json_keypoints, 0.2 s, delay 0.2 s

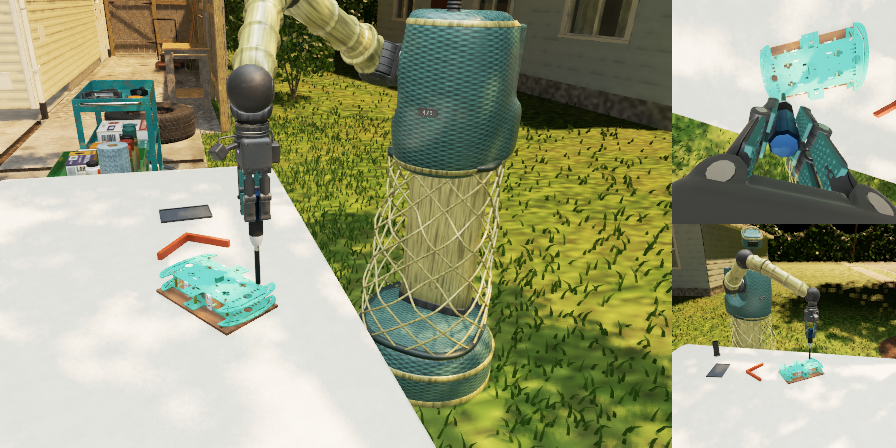R 936 -92 222, 0 0 -100, -65 -76 0, 26. Base. Camera 1685 487 599, -81 -43 -40, -48 88 3
{"arm": {"points": [935.7, -92.5, 341.9, 951.2, -74.9, 222.0, 921.4, -109.7, 221.8]}, "base": [0.0, 0.0, 0.000]}

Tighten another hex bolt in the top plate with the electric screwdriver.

{"arm": {"points": [936.3, -92.0, 335.2, 943.0, -84.7, 215.2, 930.0, -99.9, 215.2]}}
